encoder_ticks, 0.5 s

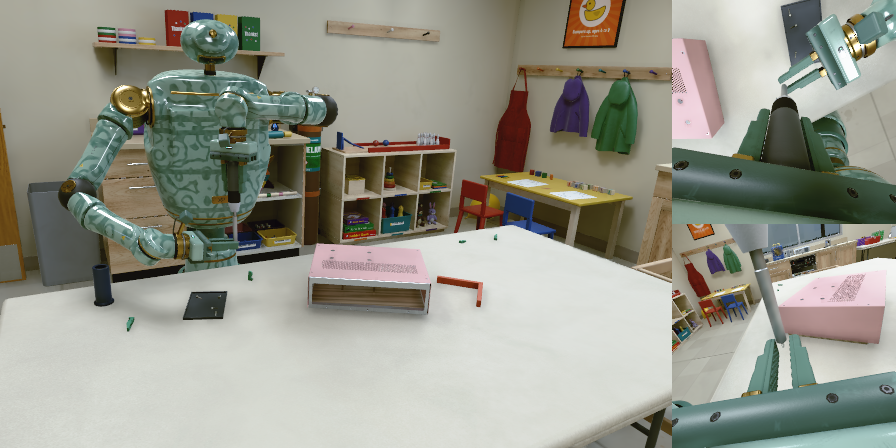R joints 39 36 -57 80 -58 65 -120, 446 -54 140, -3 99 -10, 100 3 0, 14. L joints 99 5 -87 87 130 -114 75, 442 -44 294, 1 0 -100, -71 -71 -1, 33. Torso joints 346. Base. Camera 1681 -419 600, -84 46 -30, 47 88 4
2489,2458,1402,2964,1391,2791,678,14,3180,2102,1059,3040,3528,749,2904,33,346,0,0,2048

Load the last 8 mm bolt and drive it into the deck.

2499,2498,1395,2965,1398,2810,744,14,3182,2110,1060,3045,3531,747,2902,0,346,0,0,2048
